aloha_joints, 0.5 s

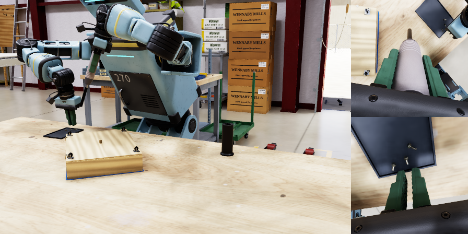R joints 125 39 -116 131 88 -73 -105, 327 -162 795, -17 -4 -99, 25 -97 0, 9. L joints 128 33 -67 129 100 -90 57, 372 56 1050, 18 -30 -94, -68 -73 11, 33. Torso joints 365. Base. Camera 1254 1145 1168, -77 -60 -22, -61 79 -1
[2.232, 0.577, -1.171, 2.253, 1.739, -1.578, 0.996, 0.30, 2.185, 0.689, -2.019, 2.287, 1.536, -1.269, -1.827, 0.08, 0.365, 0.000, 0.000, 0.000]

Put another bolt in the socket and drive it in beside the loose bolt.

[2.235, 0.576, -1.171, 2.253, 1.739, -1.580, 1.007, 0.01, 2.190, 0.692, -2.016, 2.294, 1.543, -1.274, -1.833, 0.09, 0.365, 0.000, 0.000, 0.000]
